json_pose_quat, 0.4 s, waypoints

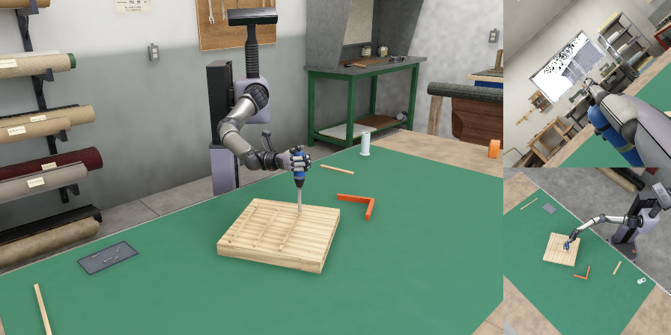R 300 -753 241, 98 17 12, 16 -99 5, 0, tips 57 79 67, 19 51 80, 4 45 78, -10 48 77. Base. Camera 250 -1897 654, -11 92 -37, 99 10 -4
{"arm": {"position": [0.300, -0.753, 0.241], "rotation": [0.043, -0.658, -0.073, -0.748], "gripper": 0.000, "thumb": [0.057, 0.079, 0.067], "index": [0.019, 0.051, 0.080], "middle": [0.004, 0.045, 0.078], "ring": [-0.010, 0.048, 0.077]}, "base": [0.000, 0.000, 0.000]}

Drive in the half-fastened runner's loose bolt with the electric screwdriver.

{"arm": {"position": [0.300, -0.754, 0.238], "rotation": [0.045, -0.658, -0.071, -0.748], "thumb": [0.054, 0.080, 0.067], "index": [0.019, 0.049, 0.077], "middle": [0.004, 0.045, 0.075], "ring": [-0.010, 0.048, 0.075]}}
